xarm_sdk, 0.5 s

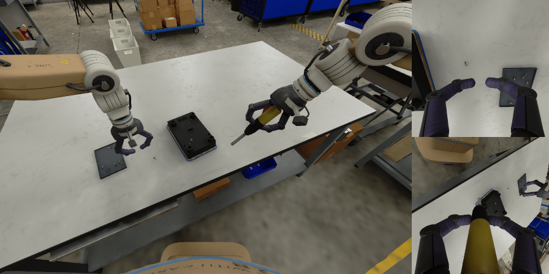R 448 -146 209, 6 54 -84, 6 84 54, 23, tips 0 -21 130, 0 18 131. L 452 245 75, -1 1 -100, -54 84 1, 17, tips 0 17 130, 0 -16 131. Base. Head 0 50. Camera 103 0 573, 64 0 -77, 0 -100 0
right.set_servo_cartesian([447.7, -146.0, 209.4, 147.4, 0.8, 175.3])
right.set_gripper_position(156)
right.move_thumb(0.0, -21.4, 129.6)
right.move_index(0.0, 18.4, 130.5)
left.set_servo_cartesian([452.4, 244.8, 74.6, 179.4, 0.0, -147.4])
left.set_gripper_position(112)
left.move_thumb(0.0, 16.9, 130.3)
left.move_index(0.0, -16.4, 130.8)
base.move(0.0, 0.0, 0.0)
head.move(0.1, 50.0)

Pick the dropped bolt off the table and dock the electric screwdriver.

right.set_servo_cartesian([415.9, -112.9, 192.8, 119.9, 0.3, 167.0])
right.set_gripper_position(56)
right.move_thumb(0.0, -2.3, 118.3)
right.move_index(0.0, -10.4, 111.3)
left.set_servo_cartesian([464.0, 203.3, 35.0, 179.8, 0.1, -136.6])
left.set_gripper_position(111)
left.move_index(0.0, -16.5, 130.7)
base.move(-0.1, -0.1, 0.0)
